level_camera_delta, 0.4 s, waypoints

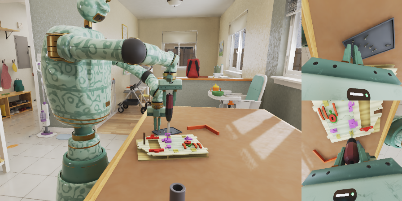R 92 212 950, 0 100 0, -99 0 -11, 34. L 37 380 1070, 0 100 0, 99 0 -17, 8. Base. Camera 410, 0 20 98, 100 0 0

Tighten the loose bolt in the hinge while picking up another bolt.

R500505499499500500490 L502509503500502500501
